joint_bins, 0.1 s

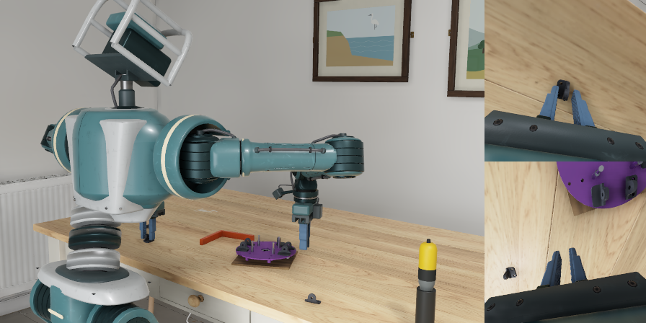R joints 90 45 -104 101 -92 76 -57, 460 -199 90, 0 0 -100, 91 40 0, 15. L joints 78 76 -104 108 79 -67 48, 375 388 18, -1 0 -100, -24 97 0, 24. Torso joints 358. Base. Camera -771 -1121 543, 72 68 -14, 68 -73 0

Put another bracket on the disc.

128 128 128 128 128 128 128 36 128 128 128 128 128 128 128 1 128 128 128 128
